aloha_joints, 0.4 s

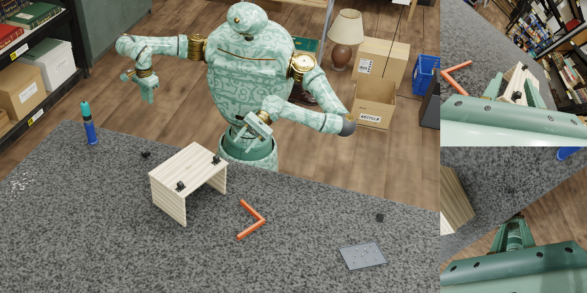R joints 116 65 -79 112 -128 138 20, 448 -320 1037, 0 1 -100, -39 -92 -1, 26. L joints 77 48 -64 133 44 -81 -61, 572 118 1023, 88 -33 -34, -13 -85 50, 47. Torso joints 229. Base. Camera 1742 430 2087, -71 -24 -66, -33 94 2
[1.349, 0.839, -1.123, 2.325, 0.760, -1.412, -1.072, 0.42, 2.017, 1.133, -1.376, 1.962, -2.239, 2.415, 0.353, 0.23, 0.229, 0.000, 0.000, 0.000]

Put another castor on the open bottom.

[1.227, 1.129, -0.972, 2.343, 0.975, -1.244, -0.783, 0.47, 2.018, 1.133, -1.376, 1.964, -2.241, 2.415, 0.353, 0.23, 0.229, 0.000, 0.000, 0.000]
